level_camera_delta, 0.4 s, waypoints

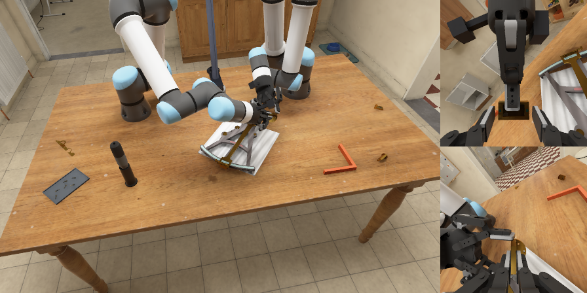R 160 686 821, 64 55 53, 24 51 -82, 8. L 176 697 855, 12 41 -90, -73 66 20, 58. Camera 1625, -2 72 69, 100 3 0

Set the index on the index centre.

R500500500500500500493 L501499504500499500501
